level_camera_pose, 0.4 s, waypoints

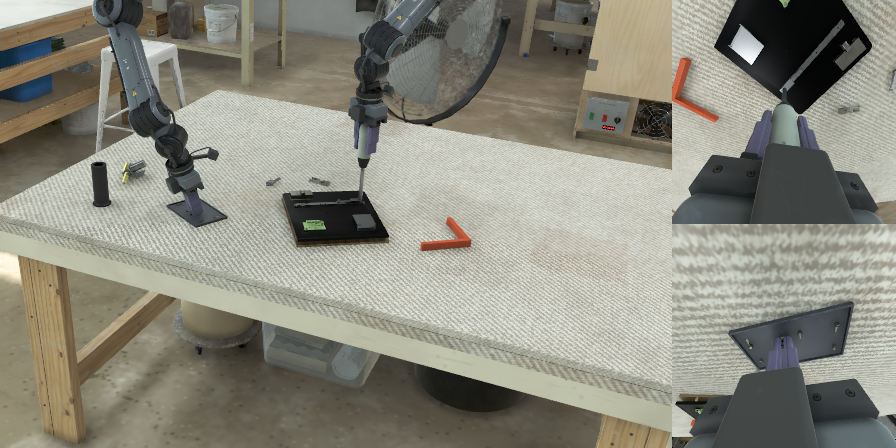R -316 884 1799, 23 96 17, -60 0 80, 2. L 116 712 1872, 0 100 0, -66 0 75, 35. Base. Camera 1663, 3 45 89, 100 -6 0
R421721700523596517440500580002 L529678718500600500434500575035 B500500500

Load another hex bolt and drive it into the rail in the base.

R421721700523596517441500580000 L529679718501600500434500575000
